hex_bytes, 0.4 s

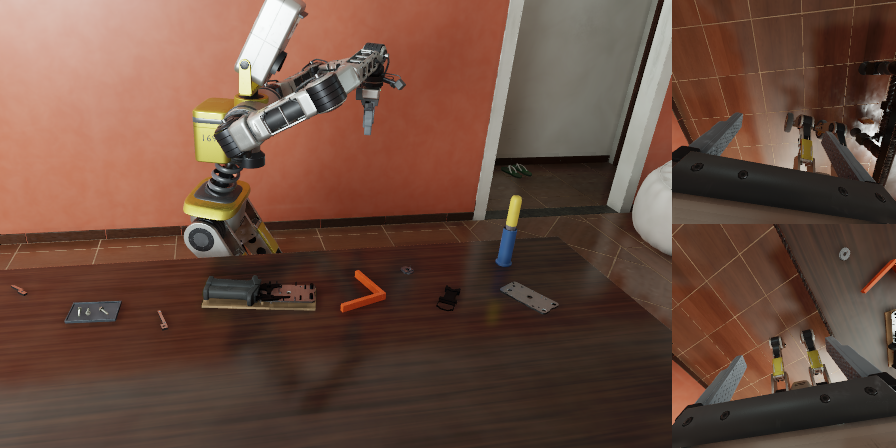R 123 476 1667, 0 100 0, -12 0 -99, 110. L 139 552 2002, -1 100 0, -11 0 -99, 110. Base. Camera 823, 2 44 90, 100 -5 0

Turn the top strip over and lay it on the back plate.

8008307FF80080081D00083083280080080081C0008218007D4
